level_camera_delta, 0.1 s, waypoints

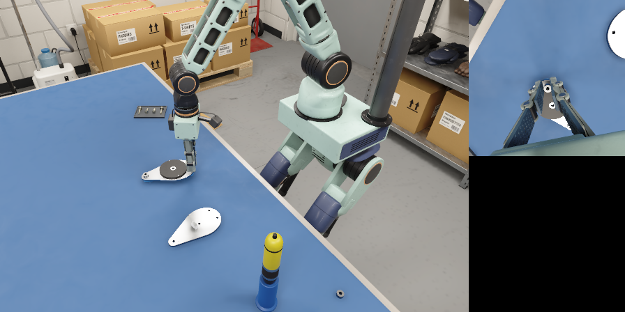R -122 704 808, 0 100 1, -2 1 -100, 16. Camera 752, 1 64 77, 100 -1 0

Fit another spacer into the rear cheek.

R502506502500498499496
